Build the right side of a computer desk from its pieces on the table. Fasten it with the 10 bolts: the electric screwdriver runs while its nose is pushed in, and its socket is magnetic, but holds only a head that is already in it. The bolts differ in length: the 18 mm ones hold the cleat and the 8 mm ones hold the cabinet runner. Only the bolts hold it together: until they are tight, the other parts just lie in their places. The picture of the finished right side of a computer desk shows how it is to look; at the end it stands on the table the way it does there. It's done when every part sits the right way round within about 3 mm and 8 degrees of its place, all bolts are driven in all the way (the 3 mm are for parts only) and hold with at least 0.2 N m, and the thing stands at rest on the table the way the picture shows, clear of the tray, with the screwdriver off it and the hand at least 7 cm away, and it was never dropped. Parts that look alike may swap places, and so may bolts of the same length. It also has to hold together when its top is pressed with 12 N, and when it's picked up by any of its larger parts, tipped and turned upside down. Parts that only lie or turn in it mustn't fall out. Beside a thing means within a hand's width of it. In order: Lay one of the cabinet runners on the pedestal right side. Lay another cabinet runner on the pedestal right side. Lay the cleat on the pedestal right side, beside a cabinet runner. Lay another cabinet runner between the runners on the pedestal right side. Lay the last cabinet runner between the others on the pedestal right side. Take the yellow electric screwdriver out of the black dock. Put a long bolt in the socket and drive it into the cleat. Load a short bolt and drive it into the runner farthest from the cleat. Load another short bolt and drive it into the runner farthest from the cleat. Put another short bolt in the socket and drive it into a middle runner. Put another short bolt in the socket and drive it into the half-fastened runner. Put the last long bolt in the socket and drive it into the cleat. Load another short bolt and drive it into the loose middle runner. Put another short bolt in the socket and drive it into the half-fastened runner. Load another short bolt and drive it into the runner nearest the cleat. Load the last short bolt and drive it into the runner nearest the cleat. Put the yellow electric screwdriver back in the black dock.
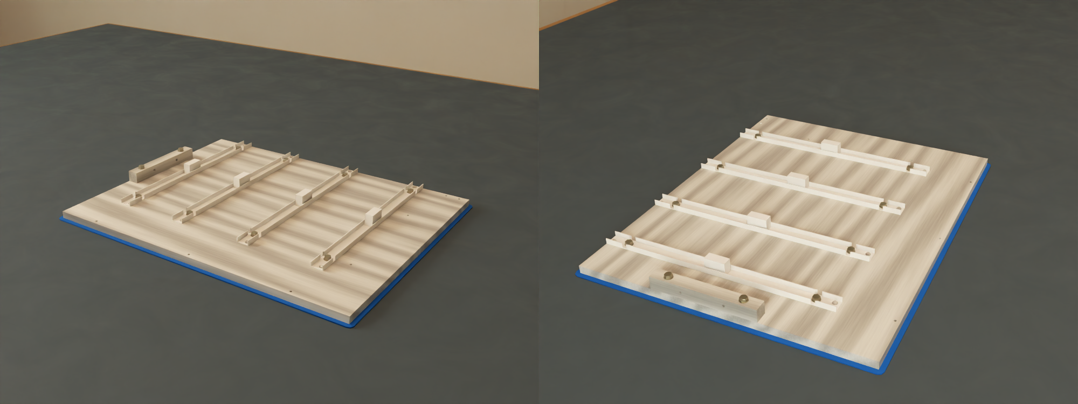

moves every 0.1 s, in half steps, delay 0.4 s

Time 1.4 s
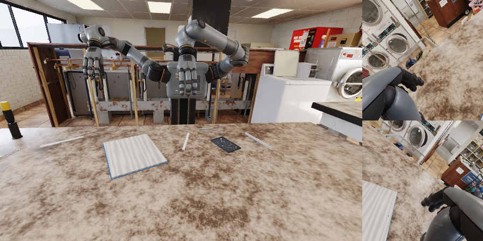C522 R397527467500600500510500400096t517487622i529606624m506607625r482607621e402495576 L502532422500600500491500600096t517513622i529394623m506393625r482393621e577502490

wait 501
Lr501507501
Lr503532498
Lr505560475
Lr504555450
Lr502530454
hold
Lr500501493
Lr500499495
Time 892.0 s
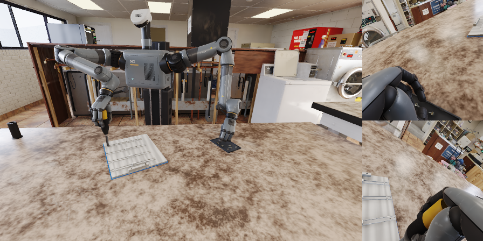C522 R406582445501600496472496404027t517527623i526570624m506570623r486542556e336505506 L557612458471596502512502599001t517466607i525441608m506456575r487460567e562489520

Ri500483495m499483493
Ri500483495m499483493
Ri500483495m499483493
Ri500483495m499483493
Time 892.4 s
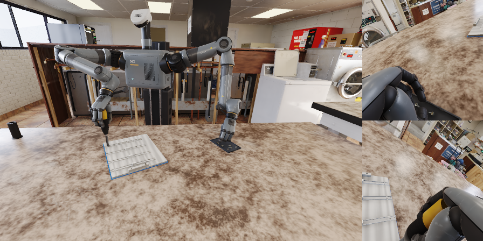C522 R406582445501600495472496404027t517527623i526571625m506570624r486542556e336505506 L557612458471596502512502599001t517466607i525441608m506456575r487460567e562489520

Ri500483496m499483494
Ri500483496m499483494
Ri500483496m499483494
Ri500483495m499483493
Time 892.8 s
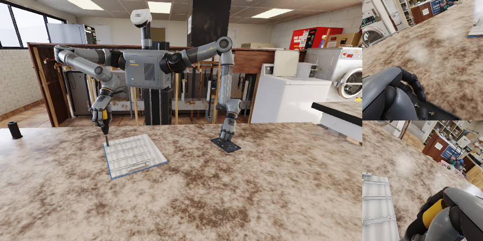C522 R406582445501600495472496404027t517527623i526570624m506570624r486542556e336505506 L557612458471596502512502599001t517466607i525441608m506456575r487460567e562489520

Ri500483495m499483493
Ri500483495m499483493
Ri500483495m499483493
Ri500483496m499483494
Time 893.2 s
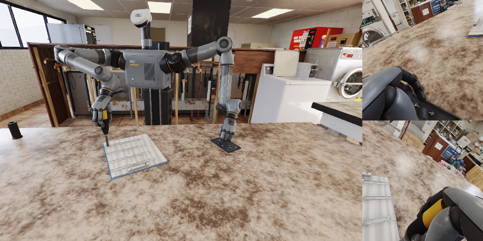C522 R406582445501600495472496404027t517527623i526571625m506570624r486542556e336505506 L557612458471596502512502599001t517466607i525441608m506456575r487460567e562489520

Ri500483496m499483494
Ri500483496m499483494
Ri500483495m499483493
Ri500483495m499483493
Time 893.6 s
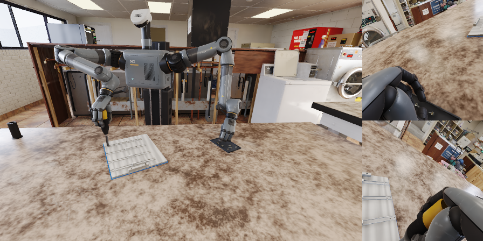C522 R406582445501600495472496404027t517527623i526570624m506570624r486542556e336505506 L557612458471596502512502599001t517466607i525441608m506456575r487460567e562489520

Ri500483495m499483493
Ri500483495m499483493
R498504499i500483496m499483494 L500502500
R496496498i500483496m499483494 L496508503
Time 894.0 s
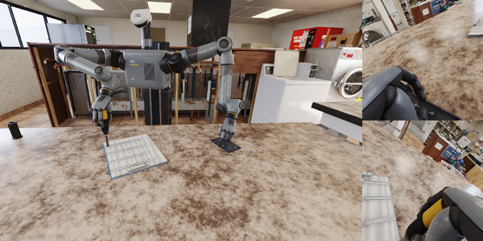C522 R406582445501600495472496404027t517527623i526570625m506570624r486542556e336505506 L557612458471596502512502599001t517466607i525441608m506456575r487460567e562489520

R496486498i500483495m499483493 L495514506
R498474499i500483495m499483493 L493518505
R500464500i500483495m499483493 L494516504500498500500
R501468503t504533487i500483495m499483493 L499512502
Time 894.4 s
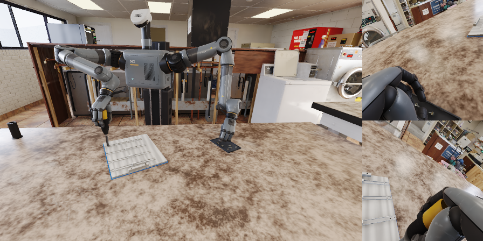C522 R406582445501600495472496404027t517527623i526570625m506570624r486542556e336505506 L557612458471596501512502599001t517466607i525441608m506456575r487460567e562489520

R502478501i500483495m499483493 L499508502
R500488500i500483495m499483493 L500504500
Ri500483495m499483493
Ri500483495m499483493
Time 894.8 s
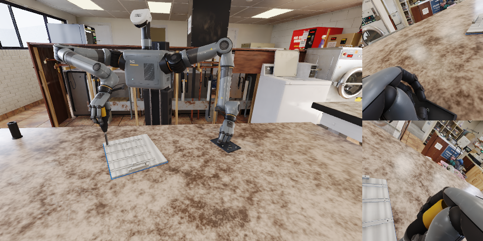C522 R406577445501600496472496404027t517527623i526570625m506570624r486542556e335502507 L556616459471596501511502599001t517466607i525441608m506456575r487460567e562492518

Ri500483495m499483493
Ri500483495m499483493
Ri500483495m499483493
Ri500483495m499483493 L500502500
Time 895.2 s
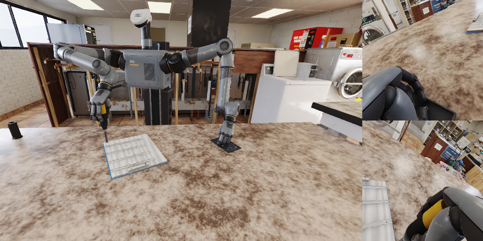C522 R406575445501600496472496404027t517527623i526570625m506570624r486542556e335502508 L556617459471596501511502599001t517466607i525441608m506456575r487460567e562492517

Ri500483495m499483493 L499502502
Ri500483495m499483493 L499502502
Ri500483495m499483493 L499502502
Ri500483495m499483493
Ri500483495m499483493 L500502500
Ri500483495m499483493 L500504500
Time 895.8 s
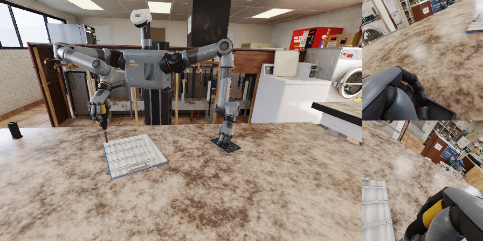C522 R406575445501600496472496404027t517527623i526570625m506570624r486542556e335502508 L556617459471596501511502599001t517466607i525441608m506456575r487460567e563492517

Ri500483495m499483493
Ri500483495m499483493 L501504503
Ri500483495m499483493 Li500499501
Ri500483495m499483493 L500500500t500501501
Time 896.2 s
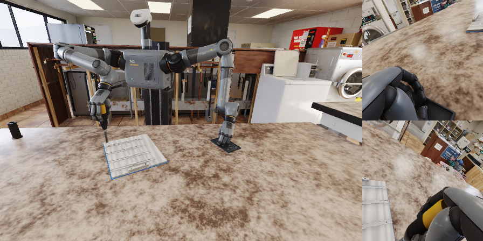C522 R406575445501600496472496404027t517527623i526570625m506570624r486542556e335502508 L556617459471596501511502599001t517466607i525441608m506456575r487460567e563493517

Ri500483495m499483493
Ri500483495m499483493 L500500500
Ri500483495m499483493
Ri500483495m499483493
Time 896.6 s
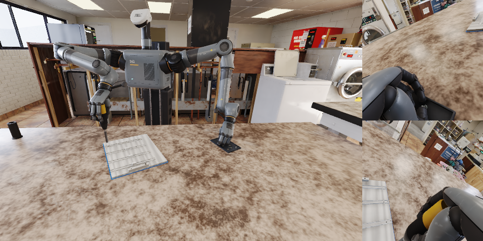C522 R406575445501600496472496404027t517527623i526570625m506570624r486542556e335502508 L556618459471596501511502599001t517466607i525441609m506456575r487460567e563493517

Ri500483495m499483493
Ri500483495m499483493
Ri500483495m499483493
Ri500483495m499483493 Li500499501
Ri500483495m499483493
Ri500483495m499483493
Ri500483495m499483493
Ri500483495m499483493
Ri500483495m499483493
Ri500483495m499483493
Ri500483495m499483493
Ri500483495m499483493
Ri500483495m499483493
Ri500483495m499483493
Ri500483495m499483493
Ri500483495m499483493
Ri500483495m499483493
Ri500483495m499483493
Ri500483495m499483493
Ri500483495m499483493 Li500499500
Ri500483495m499483493
Ri500483495m499483493
Ri500483495m499483493
Ri500483495m499483493
Ri500483495m499483493
Ri500483495m499483493
Ri500483495m499483493
Ri500483495m499483493
Ri500483495m499483493
Ri500483495m499483493
Ri500483495m499483493 Li500500501
Ri500483495m499483493 Lt501501500
Ri500483495m499483493
Ri500483495m499483493
Ri500483495m499483493 Lt499499500
Ri500483495m499483493 Lt499499500
Ri500483495m499483493
Ri500483495m499483493
Ri500483495m499483493 Li500499500
Ri500483495m499483493
Ri500483495m499483493
Ri500483495m499483493
Ri500483495m499483493
Ri500483495m499483493
Ri500483495m499483493 Lt500495500i499505500
Ri500483495m499483493 L500502500
Ri500483495m499483493 Li499505500
Ri500483495m499483493 L502504501t500497500i500505500
Ri500483495m499483493 Lt500497500
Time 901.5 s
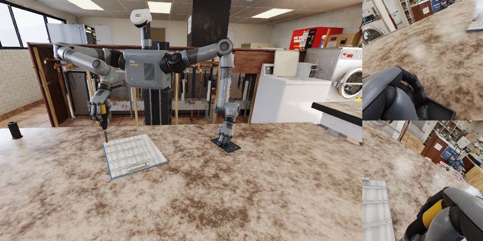C522 R406575445501600496472496404027t517527623i526570625m506570624r486542556e335502508 L556618459471596501511502599000t517465608i525442609m506456575r487460567e563493517

Ri500483495m499483493 Li500503500
Ri500483495m499483493 L501498498t500501500i500501499
Ri500483495m499483493 Lt500500499i500502498m500500498r500500498
Ri500483495m499483493 L500506500t500499499i500503498m500500497r500500497
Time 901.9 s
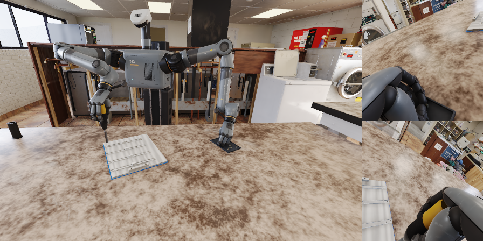C522 R406575445501600496472496404027t517527623i526570625m506570624r486542556e335502508 L556618459471596501511502599000t518461607i524448609m506456575r487460567e563493517

Ri500483495m499483493 Lm500500497
Ri500483495m499483493 Lm500500497r500499498
Ri500483495m499483493
Ri500483495m499483493 Lr500500499
